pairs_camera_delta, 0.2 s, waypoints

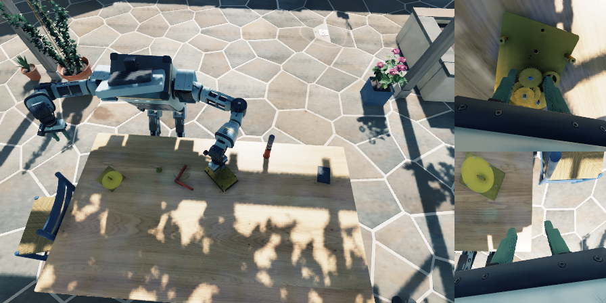R -922 -74 1368, -1 61 79, -98 13 -11, 47. L -49 111 1505, 5 50 86, 73 -61 32, 46. Base. Camera 2187, 0 -50 -86

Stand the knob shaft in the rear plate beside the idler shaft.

R: position x=+0 y=+0 z=+0 rotation rx=+0.1 ry=-0.2 rz=-0.2 | L: position x=-1 y=-6 z=-11 rotation rx=-0.7 ry=+0.4 rz=-0.2 grip=-1 | base forward=+0 left=+1 turn_left=-0.1
